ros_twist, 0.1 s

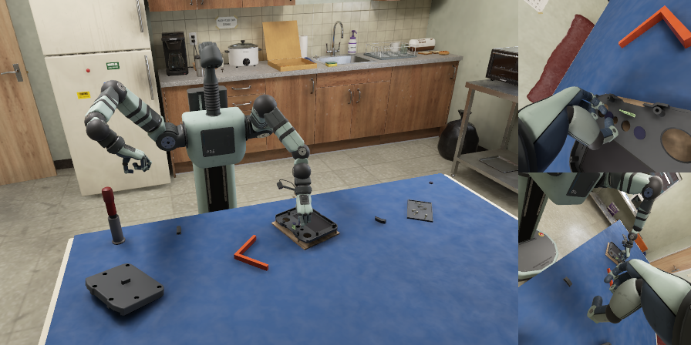R 413 -331 1037, 0 0 -100, 0 100 0, 18, tips 14 18 90, 14 60 92, 6 36 62, -8 34 55. L 572 222 805, 0 0 -100, -98 21 0, 3, tips 15 -28 90, 15 -50 92, 5 -37 55, -8 -36 48. Base. Camera 1678 -223 1615, -87 23 -44, 27 96 -3

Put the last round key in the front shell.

right_twist: {linear: {x: 0.000, y: 0.000, z: 0.000}, angular: {x: 0.00, y: 0.00, z: 0.00}}
right_gripper: {position: 0.018}
right_thumb: {thumb_x: 0.000, thumb_y: 0.000, thumb_z: 0.000}
right_index: {index_x: 0.000, index_y: 0.000, index_z: 0.000}
right_middle: {middle_x: 0.000, middle_y: 0.000, middle_z: 0.000}
right_ring: {ring_x: 0.000, ring_y: 0.000, ring_z: 0.000}
left_twist: {linear: {x: 0.009, y: 0.002, z: -0.015}, angular: {x: 0.00, y: 0.00, z: 0.00}}
left_gripper: {position: 0.000}
left_thumb: {thumb_x: 0.000, thumb_y: 0.000, thumb_z: 0.000}
left_index: {index_x: 0.000, index_y: 0.000, index_z: 0.000}
left_middle: {middle_x: 0.000, middle_y: 0.000, middle_z: 0.000}
left_ring: {ring_x: 0.000, ring_y: 0.000, ring_z: 0.000}
cmd_vel: {linear: {x: 0.000, y: 0.000}, angular: {z: 0.00}}
